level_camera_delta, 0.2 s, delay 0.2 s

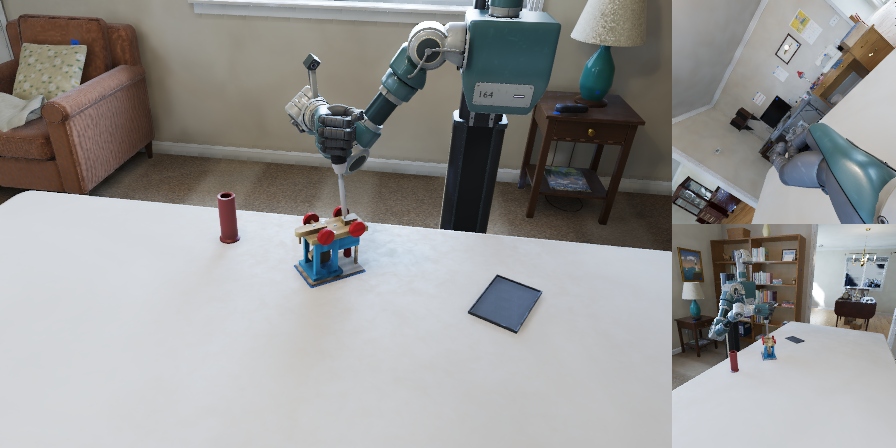R 63 340 910, 87 -4 -48, -49 -4 -87, 0, tips 35 65 101, 20 41 65, 5 39 66, -9 33 65, -22 31 65. Base. Camera 662, 1 51 86, 100 -1 0

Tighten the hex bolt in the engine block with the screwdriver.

R501502500500500499500t499502499i501505490m500505488r500507481l500509481
